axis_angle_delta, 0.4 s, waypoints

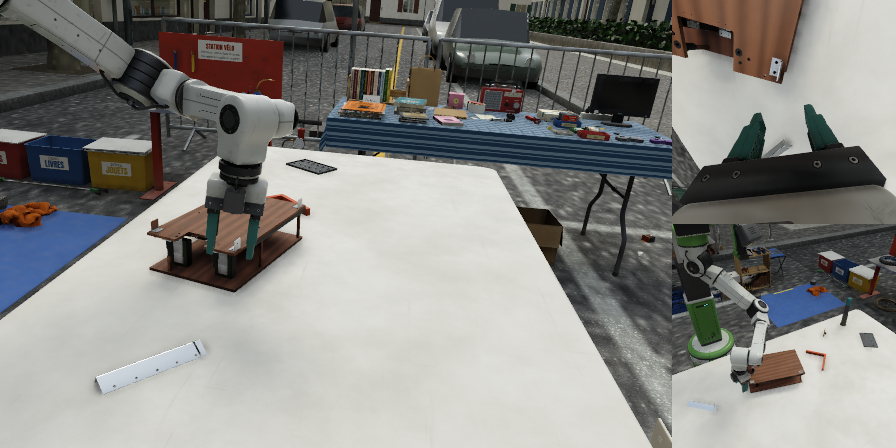R 784 -5 870, -10 -4 -99, 98 16 -11, 56. Base. Camera 1040 -853 1266, -8 93 -36, 99 12 7

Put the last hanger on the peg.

position: -1.7 -8.9 -2.1; rotation: -0.11 0.26 0.96 6.9
